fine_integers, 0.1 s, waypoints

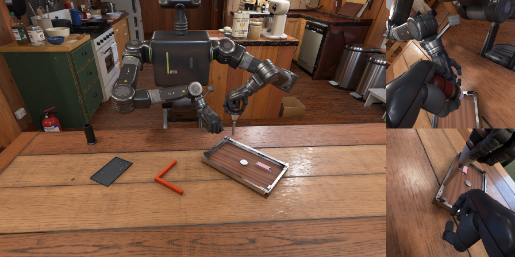R 306 145 59, -6 6 -100, 73 68 0, 4, tips 18 33 106, 18 61 107, 7 43 74, -10 40 66, -21 39 60. L 332 232 183, -1 1 -100, 35 94 0, 28, tips 15 -24 124, 23 -67 126, 7 -67 125, -10 -43 56, -22 -42 51. Base. Camera 1194 1 658, -84 5 -54, 5 100 0
30550,14531,5930,-12180,-28102,-527,385,1783,3321,10614,1822,6092,10749,655,4322,7390,-973,4040,6604,-2114,3865,6004,33235,23163,18308,-5578,-30834,-90,2779,1526,-2418,12413,2338,-6687,12554,666,-6706,12524,-984,-4315,5593,-2221,-4151,5077,0,0,0

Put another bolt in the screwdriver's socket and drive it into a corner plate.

30547,14572,6008,-12111,-28028,-562,402,1800,3358,10646,1819,6098,10744,653,4323,7401,-980,4103,6518,-2100,3860,6006,33042,22837,17545,-5696,-30854,-41,1300,1818,-5492,11293,2095,-4970,11942,654,-5457,12027,-991,-4330,5581,-2176,-4158,5163,11,55,1
